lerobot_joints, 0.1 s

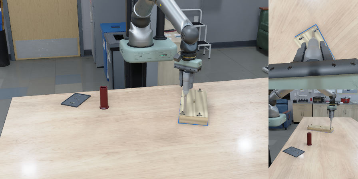R joints 4 54 20 68 -19 61 63, 690 71 189, 0 -1 -100, -72 -70 0, 35. Torso joints 567. Base. Camera 2040 -420 771, -90 17 -39, 19 98 0
{"j1.pos": 4.3, "j2.pos": 53.6, "j3.pos": 19.9, "j4.pos": 68.2, "j5.pos": -18.9, "j6.pos": 61.0, "j7.pos": 63.1, "grip.pos": 32, "t1.pos": 567.4, "forward.pos": 0.0, "left.pos": 0.0, "turn_left.pos": 0.0}

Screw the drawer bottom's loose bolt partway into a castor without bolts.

{"j1.pos": 1.8, "j2.pos": 53.1, "j3.pos": 15.1, "j4.pos": 68.2, "j5.pos": -14.6, "j6.pos": 60.5, "j7.pos": 80.2, "grip.pos": 23, "t1.pos": 567.3, "forward.pos": 0.0, "left.pos": 0.0, "turn_left.pos": 0.0}
